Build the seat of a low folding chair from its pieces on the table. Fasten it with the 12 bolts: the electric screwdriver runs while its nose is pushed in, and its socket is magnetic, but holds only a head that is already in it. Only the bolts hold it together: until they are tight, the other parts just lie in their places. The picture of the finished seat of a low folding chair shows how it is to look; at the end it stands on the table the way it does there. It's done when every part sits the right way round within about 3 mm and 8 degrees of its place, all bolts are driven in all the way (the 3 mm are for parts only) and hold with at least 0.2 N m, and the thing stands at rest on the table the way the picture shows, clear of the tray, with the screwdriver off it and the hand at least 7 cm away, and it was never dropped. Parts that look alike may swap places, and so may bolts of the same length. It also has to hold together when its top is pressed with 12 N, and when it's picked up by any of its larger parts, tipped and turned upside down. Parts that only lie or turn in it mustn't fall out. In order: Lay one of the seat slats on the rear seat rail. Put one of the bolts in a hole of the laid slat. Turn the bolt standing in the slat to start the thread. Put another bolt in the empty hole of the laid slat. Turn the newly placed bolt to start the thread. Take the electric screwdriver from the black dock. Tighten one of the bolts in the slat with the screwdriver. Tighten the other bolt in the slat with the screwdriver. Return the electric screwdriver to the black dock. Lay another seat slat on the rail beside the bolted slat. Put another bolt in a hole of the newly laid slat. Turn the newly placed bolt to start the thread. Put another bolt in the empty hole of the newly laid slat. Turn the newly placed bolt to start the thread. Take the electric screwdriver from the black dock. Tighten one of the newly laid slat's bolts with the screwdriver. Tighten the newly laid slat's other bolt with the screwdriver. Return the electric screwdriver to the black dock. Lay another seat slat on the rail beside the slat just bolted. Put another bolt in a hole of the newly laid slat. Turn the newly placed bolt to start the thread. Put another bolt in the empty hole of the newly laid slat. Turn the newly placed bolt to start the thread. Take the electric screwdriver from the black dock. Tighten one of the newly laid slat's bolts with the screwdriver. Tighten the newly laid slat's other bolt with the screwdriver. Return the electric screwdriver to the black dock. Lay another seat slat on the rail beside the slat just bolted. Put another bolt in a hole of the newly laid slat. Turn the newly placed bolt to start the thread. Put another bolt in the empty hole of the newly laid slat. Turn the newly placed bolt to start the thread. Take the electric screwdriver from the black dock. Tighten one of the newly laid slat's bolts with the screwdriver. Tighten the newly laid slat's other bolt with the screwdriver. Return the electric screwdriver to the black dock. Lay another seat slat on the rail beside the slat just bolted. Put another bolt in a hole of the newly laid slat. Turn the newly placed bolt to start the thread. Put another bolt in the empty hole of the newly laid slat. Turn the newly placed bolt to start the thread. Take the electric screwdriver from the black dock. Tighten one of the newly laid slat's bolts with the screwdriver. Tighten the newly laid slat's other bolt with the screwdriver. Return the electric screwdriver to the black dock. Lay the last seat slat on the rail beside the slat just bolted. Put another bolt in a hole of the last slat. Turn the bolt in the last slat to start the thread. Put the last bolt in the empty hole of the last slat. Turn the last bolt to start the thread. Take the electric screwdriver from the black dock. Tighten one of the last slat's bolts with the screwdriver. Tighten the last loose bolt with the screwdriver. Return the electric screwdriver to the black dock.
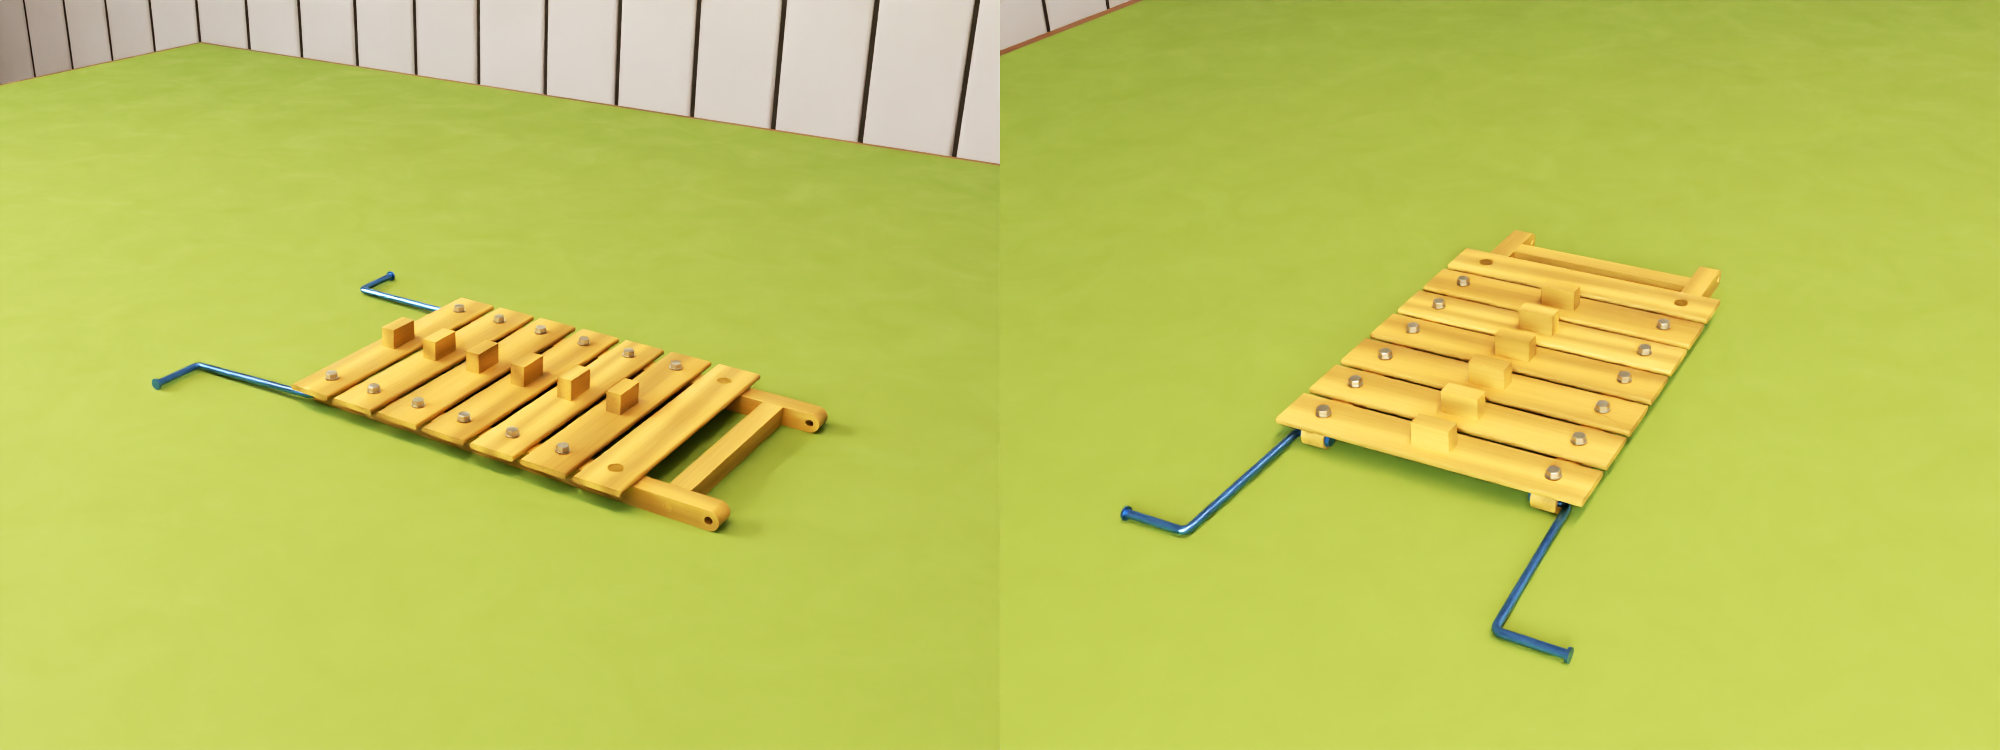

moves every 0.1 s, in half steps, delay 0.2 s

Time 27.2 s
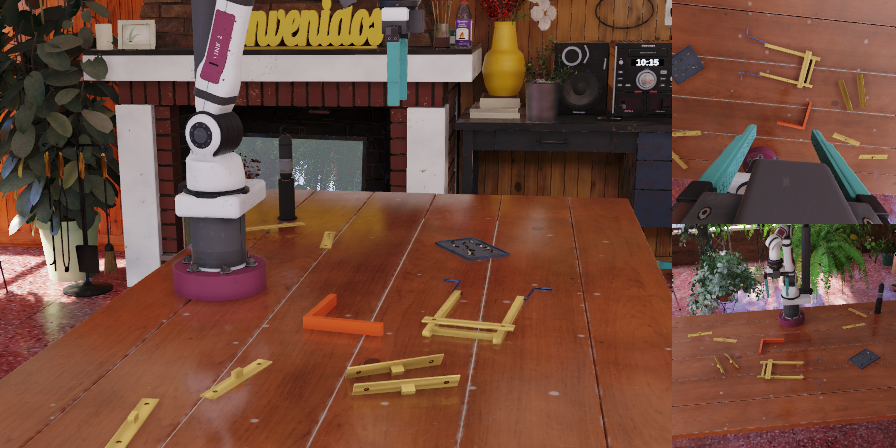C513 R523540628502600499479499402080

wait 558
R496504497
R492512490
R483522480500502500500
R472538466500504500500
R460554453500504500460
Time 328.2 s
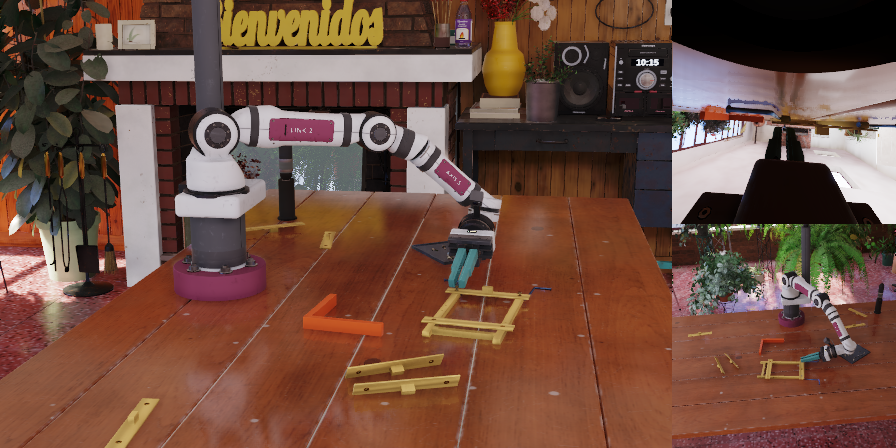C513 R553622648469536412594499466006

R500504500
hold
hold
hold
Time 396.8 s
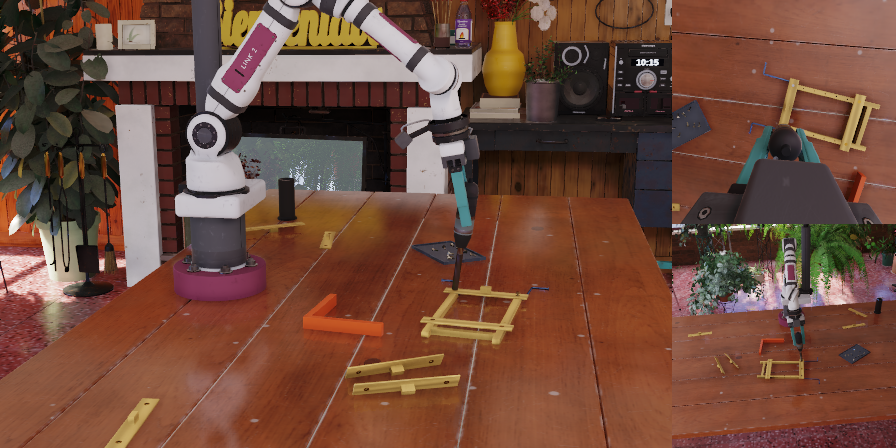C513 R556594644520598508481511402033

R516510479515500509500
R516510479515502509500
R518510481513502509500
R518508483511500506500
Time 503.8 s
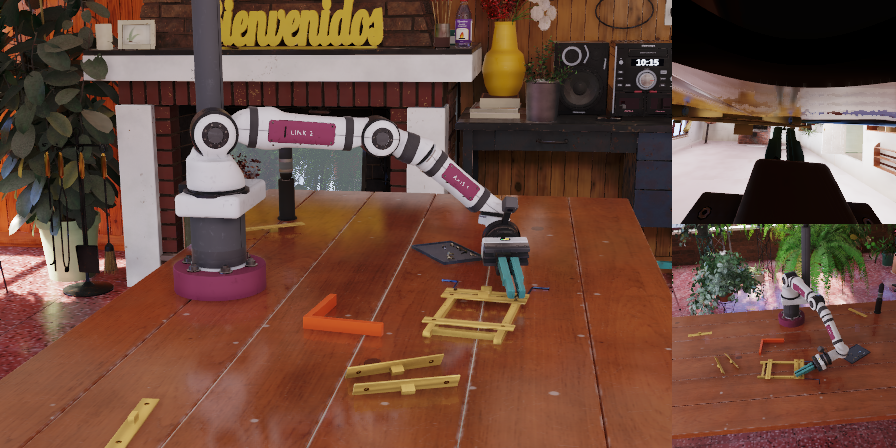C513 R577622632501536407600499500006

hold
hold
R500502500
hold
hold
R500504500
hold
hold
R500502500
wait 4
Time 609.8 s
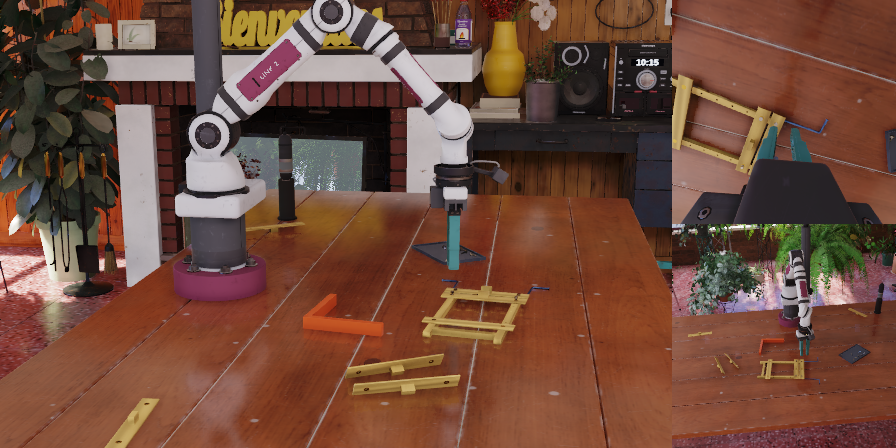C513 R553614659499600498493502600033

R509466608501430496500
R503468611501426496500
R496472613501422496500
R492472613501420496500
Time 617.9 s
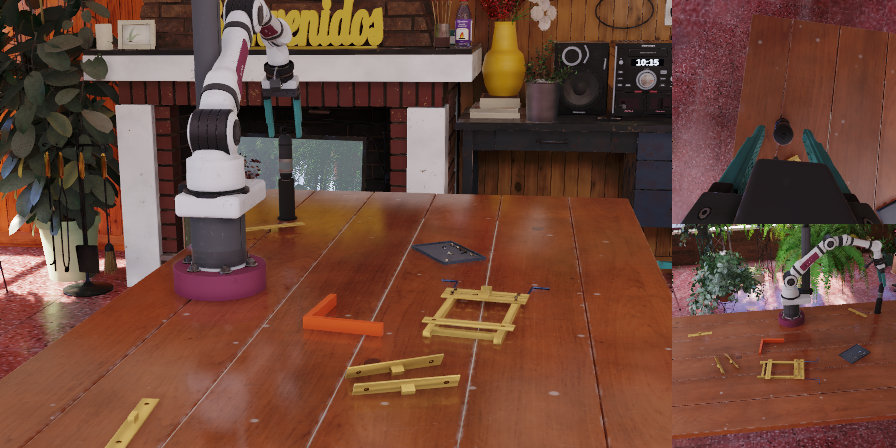C513 R470582810506595532598500483055

R500556500
R498540500
R498522500
R498510500
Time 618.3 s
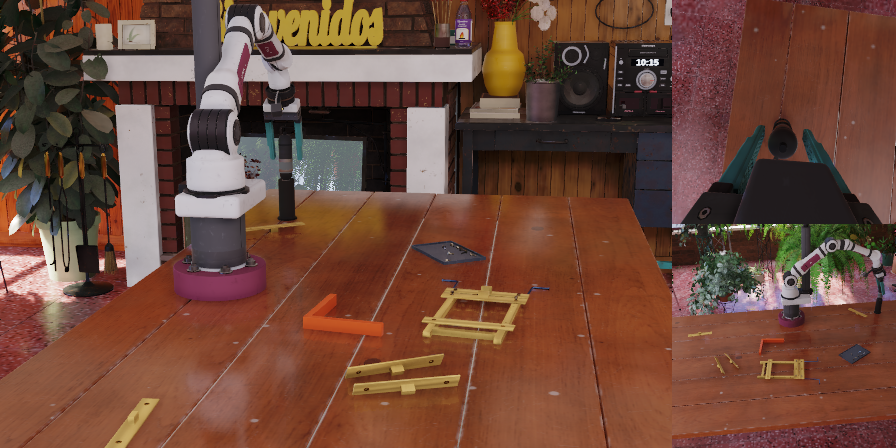C513 R470594811506595532598500483055

R500502500500498500500
R500500500
hold
R500500500500500500460
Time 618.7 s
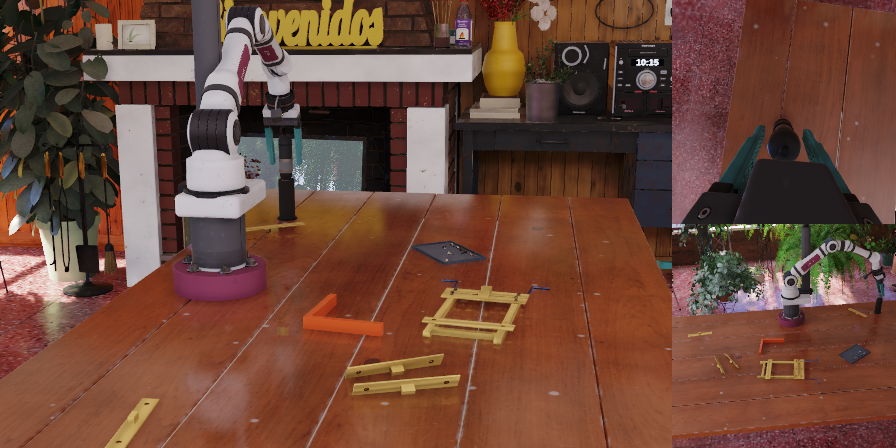C513 R470596811506595532599500483055

R500500500500500500460
R500500500500500500460
R500500500500500500464
hold
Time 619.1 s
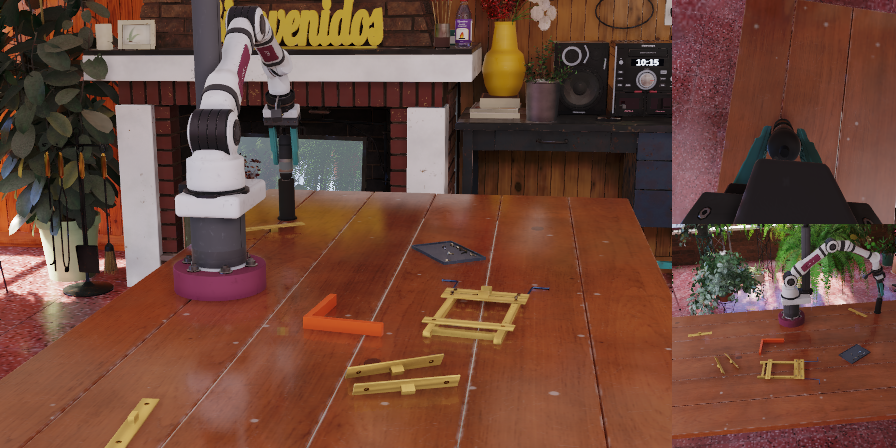C513 R470596811506595532599500483033

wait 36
R500492498
R500482498
R500462498
R500438498502500500500
R500424498
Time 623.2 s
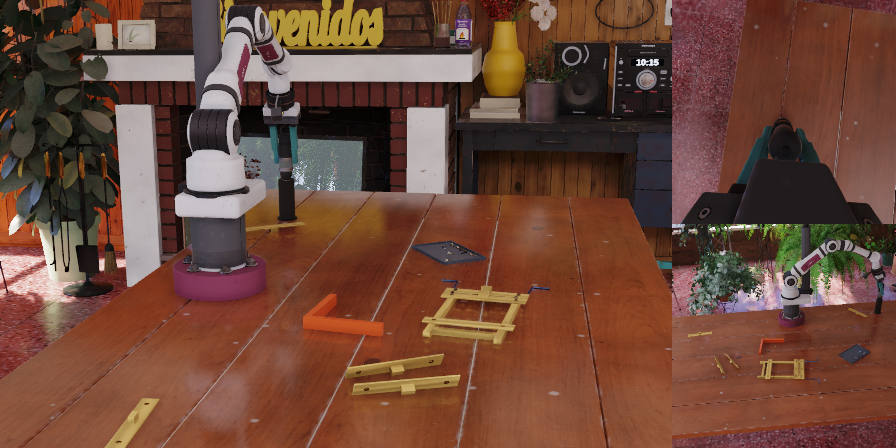C513 R470593810506595532599500483033

R502420498
R503422496
R505426497
R517438495502502500500
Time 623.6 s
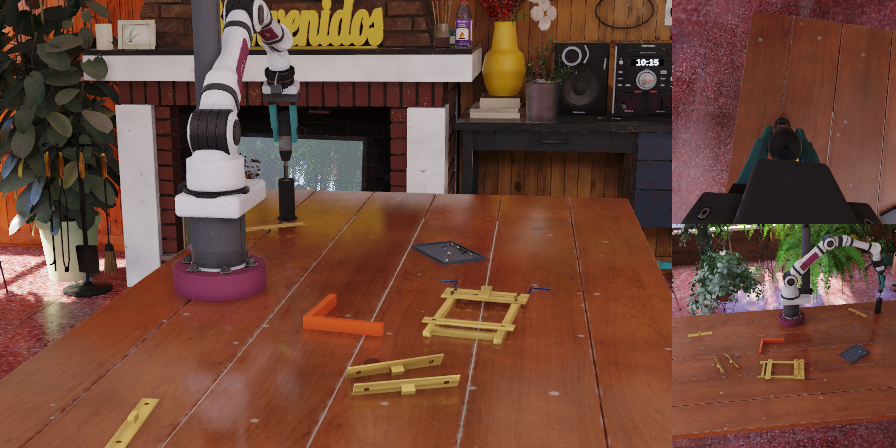C513 R470578809505594533599500483033

R535456489502506500500
R553478480500508500500
R567494472500508500500
R576504466500510500500
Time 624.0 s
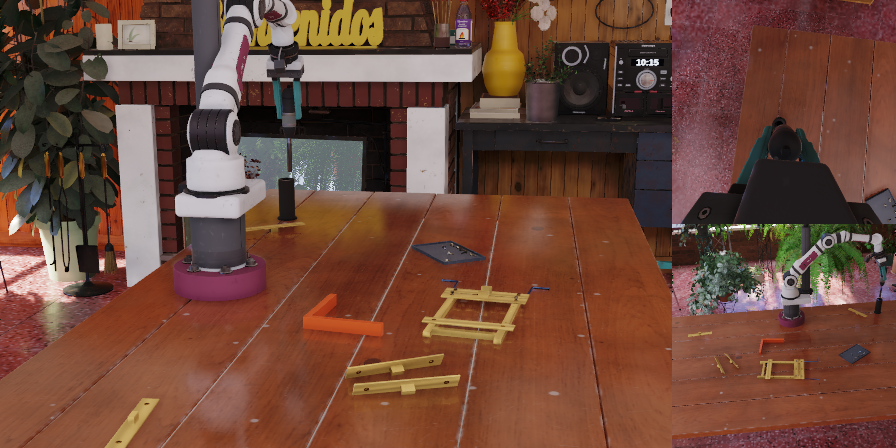C513 R476566807506594533598501481033

R579504461498514500500
R580504459498514498500
R578506458498514498500
R576506456500516500500
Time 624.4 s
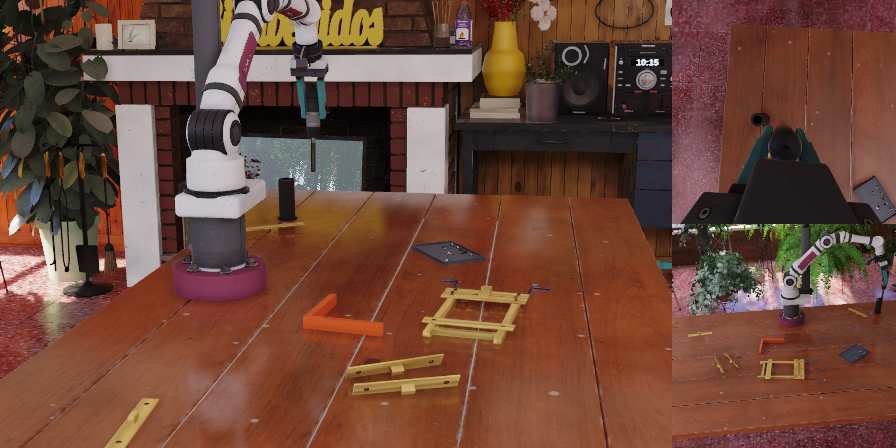C513 R490567801508594533597501474033

R574504454500516500500
R571504451498516500500
R569506448498518500500
R568508446500520498500
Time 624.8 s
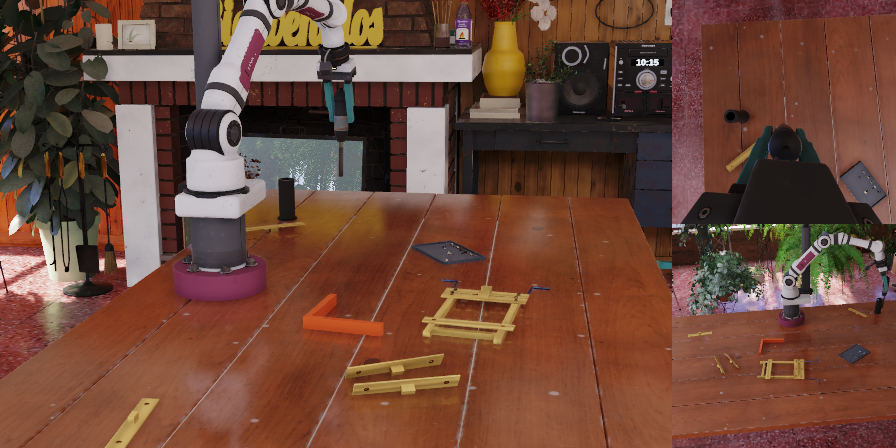C513 R508568790512594532593501462033

R567510442500520498500
R565510439498520500500
R565508437498520500500
R562508435498520500500
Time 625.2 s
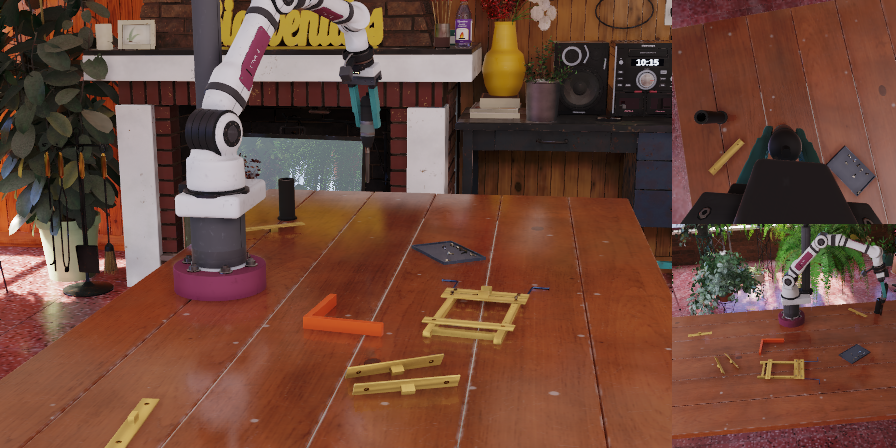C513 R522571778516594530586501450033

R558508432498522500500
R555506429500524500500
R553506429500522498500
R551504428498522500500
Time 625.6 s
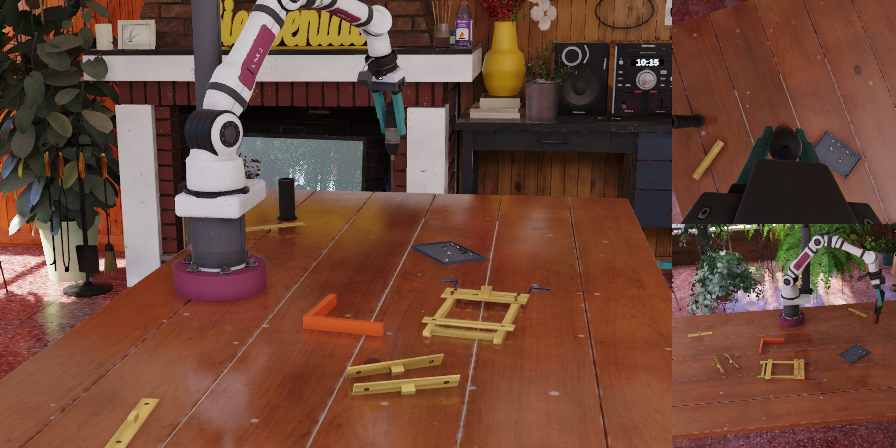C513 R535573764520594527578501437033

R548502430498524500500
R545504427498526500500
R541508425498524500500
R538510420498524500500
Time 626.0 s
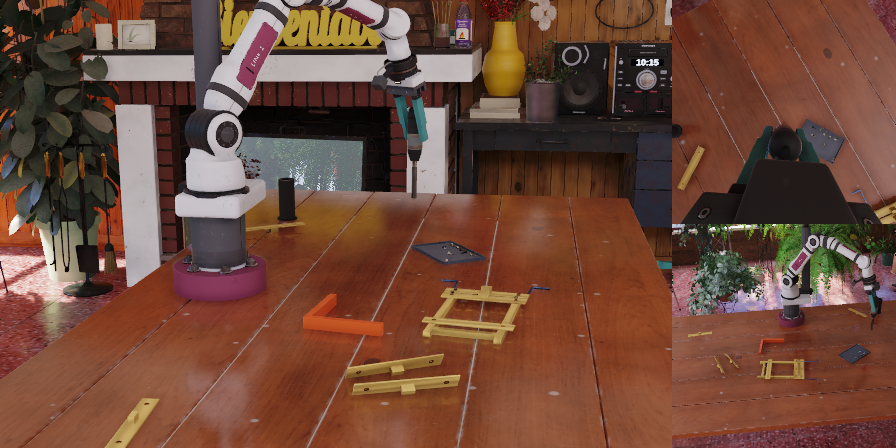C513 R544574751524594524567501426033

R539508418500526500500
R535506417500526500500
R528504418498524500500
R523506417498524500500
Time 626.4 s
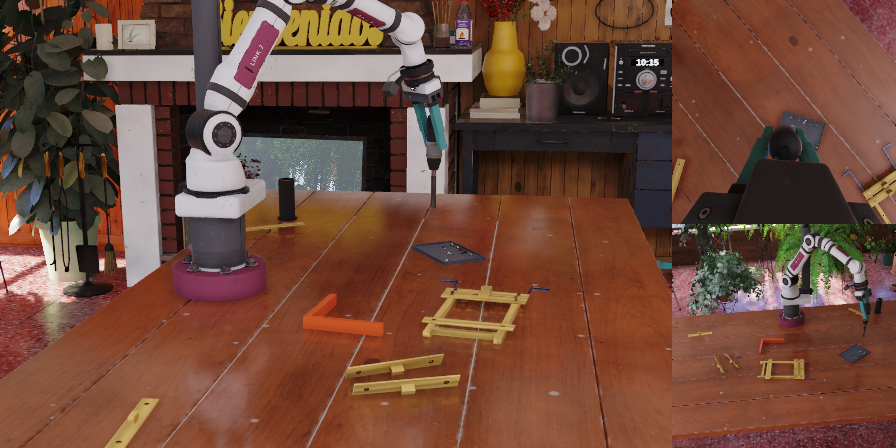C513 R553576734528594519553501415033

R521508416498526500500
R519508414498526500500
R515506411498524500500
R512506411498524500500
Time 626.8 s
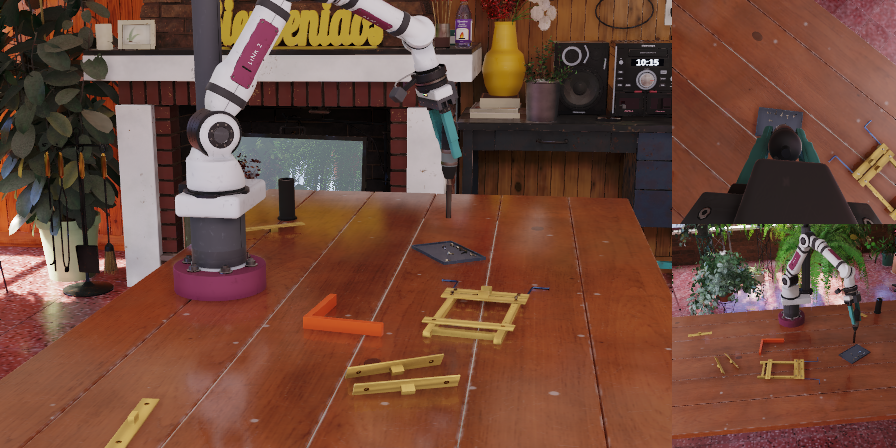C513 R558578714531594512534501406033

R507506412498524500500
R505506411500524500500
R502506409500524500500
R497506410498524500500
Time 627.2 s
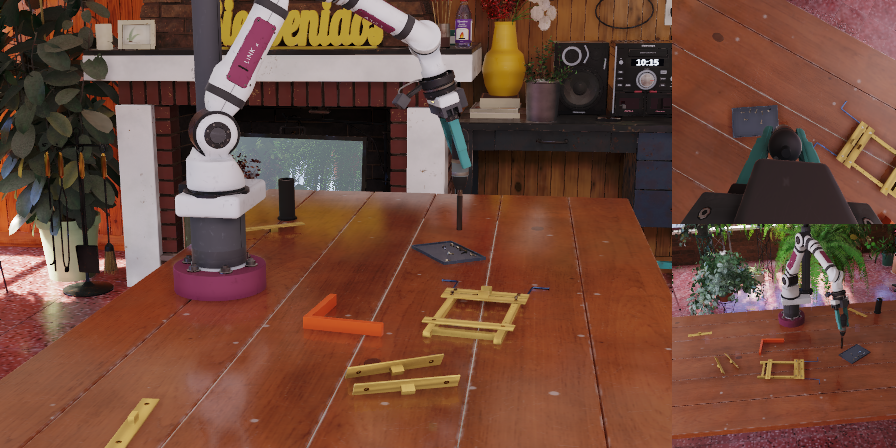C513 R560579697533594507519501402033

R497508410498522502500
R495508413498522502500
R486506414498520500500
R480506415498520500500
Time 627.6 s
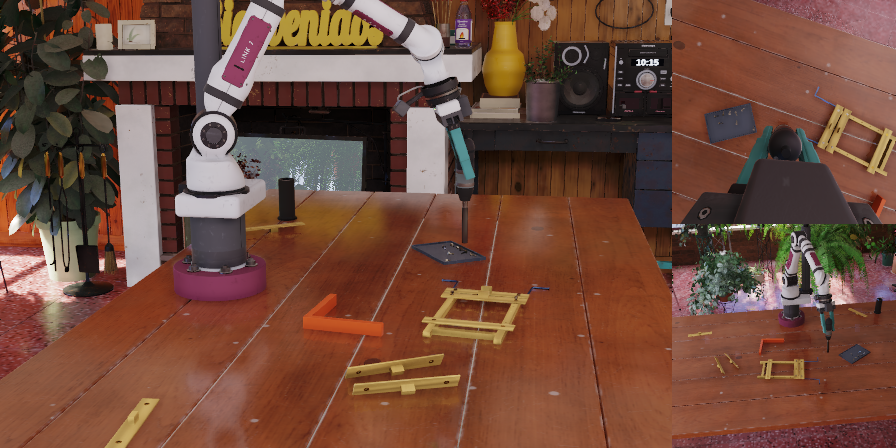C513 R560581676533594501500501400033

R477508418498518500500
R473510419500518502500
R469510418500516502500
R472510427498514502500
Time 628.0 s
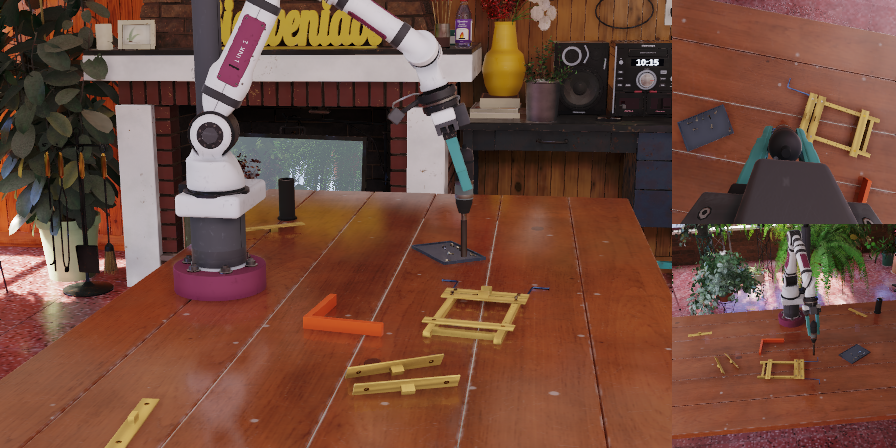C513 R556583658534594496487501401033

R475510440498512500500
R482514458498508500500
R490516478
R498516491
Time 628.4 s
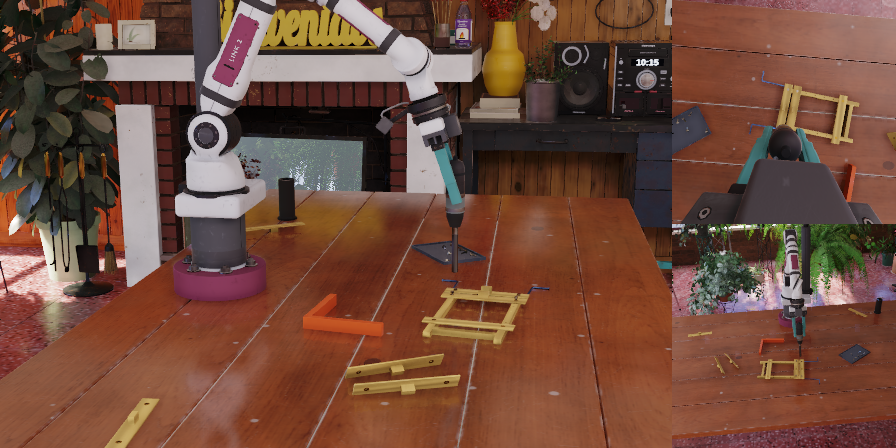C513 R550585645533594494478501403033

R500516498
R502512500
R502506502
R502502502
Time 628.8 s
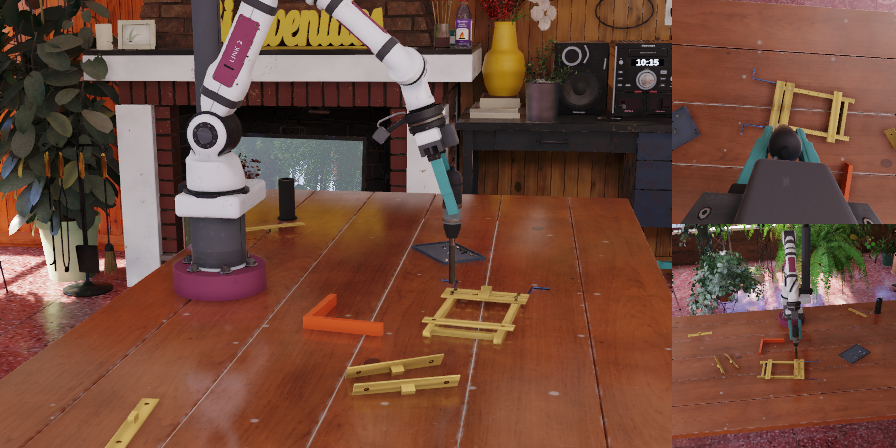C513 R549590642533594492476500403033

hold
hold
hold
hold
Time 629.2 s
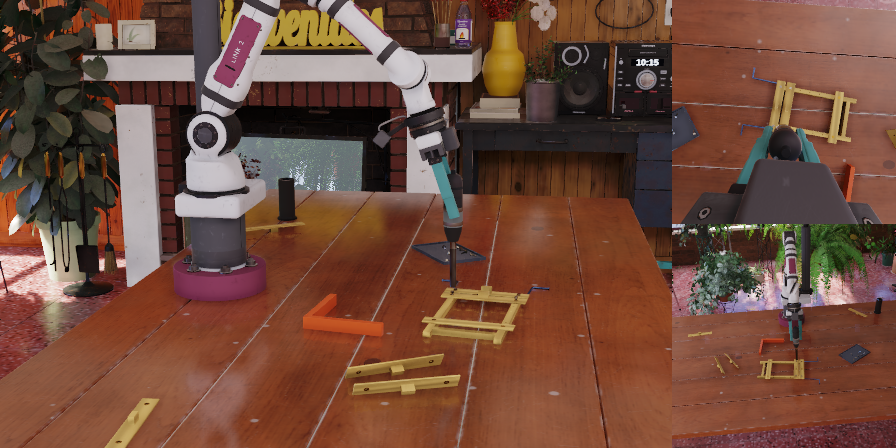C513 R550590642533594492476500403033

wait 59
R498500498
R497504495
R497506495
R498506498
R500506500
R500504500
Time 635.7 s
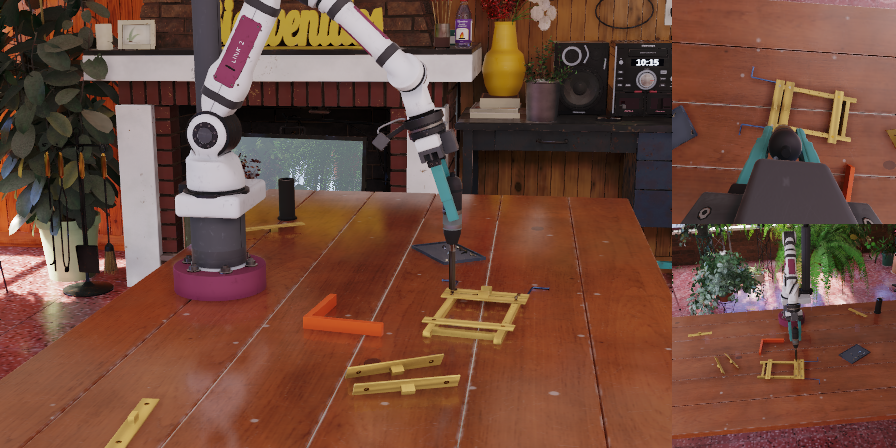C513 R549592641533594492476500403033

R500504500
hold
R500504500
R500506500
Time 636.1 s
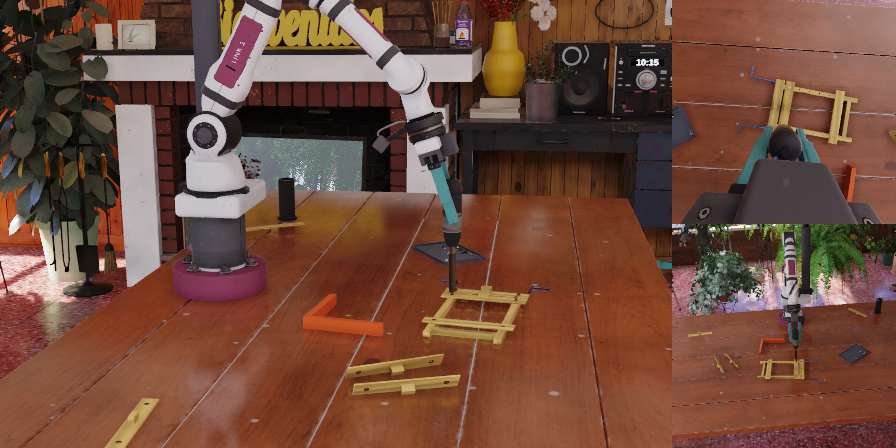C513 R549592641533594492476501403033

hold
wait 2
R500506500
hold
hold
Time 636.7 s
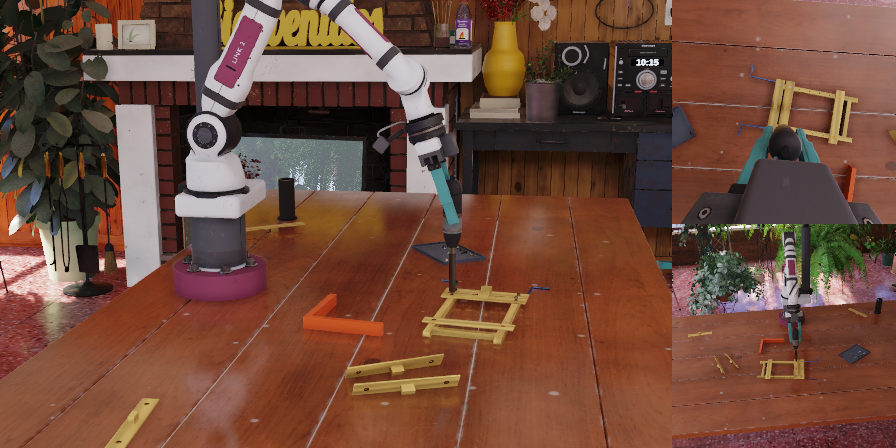C513 R549593641533594492476501403033

R500506500
hold
hold
R500506500
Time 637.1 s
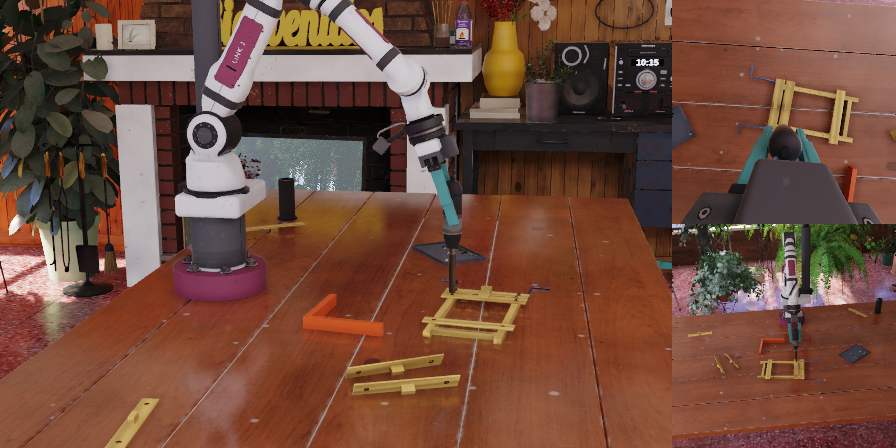C513 R549593641533594493476501403033

hold
hold
R498506500
hold
R500506500
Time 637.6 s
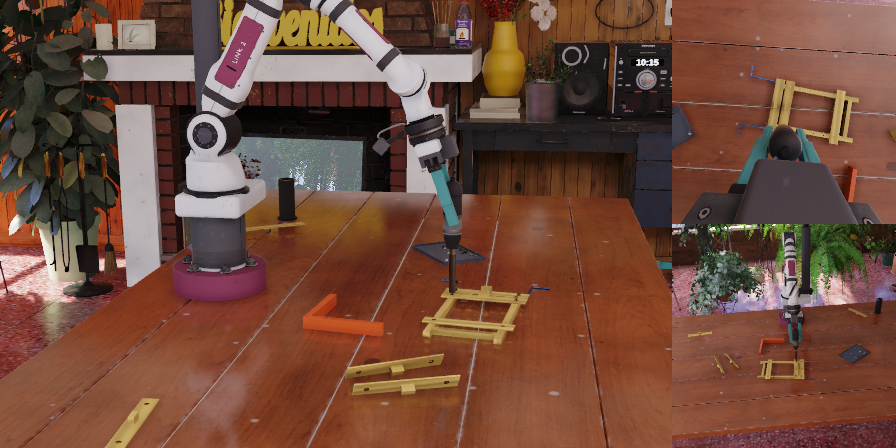C513 R549593641533594492476501403033

hold
hold
R500506500
hold
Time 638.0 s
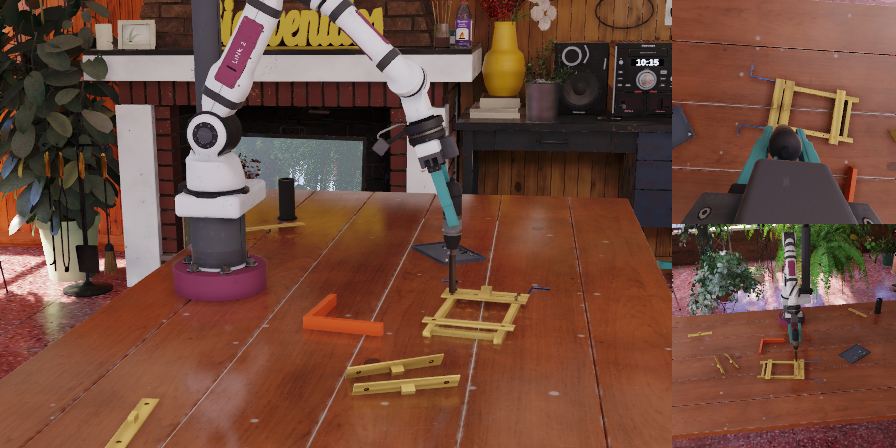C513 R549594641533594492476501403033

R500508500
hold
hold
hold
